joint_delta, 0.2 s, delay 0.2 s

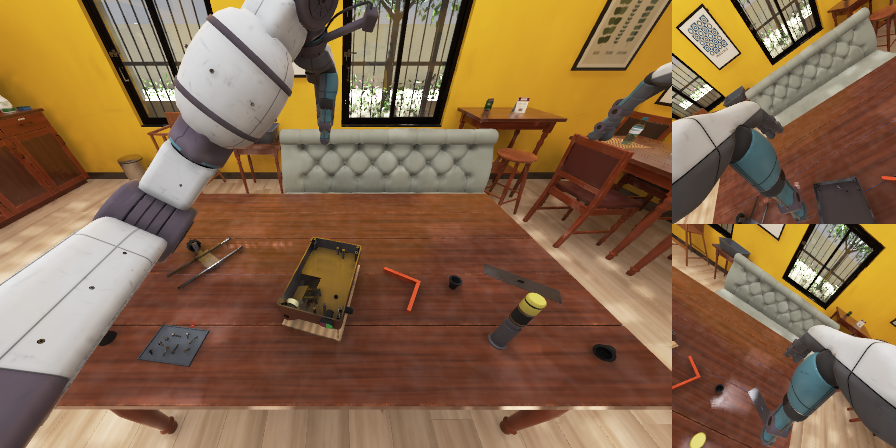R joints 32 104 16 107 97 -71 21, 614 -533 529, 0 0 -100, 100 0 0, 119, tips 21 -13 152, 30 130 154, 6 130 155. L joints 104 17 -41 96 41 -115 46, 786 25 510, 0 0 -100, -100 0 0, 119, tips 21 14 152, 30 -130 154, 6 -130 154. Torso joints 450. Base. Head 0 38. Camera 217 0 659, 79 0 -62, 0 -100 0

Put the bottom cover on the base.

R500500500500500500501500 B460434500 E499501
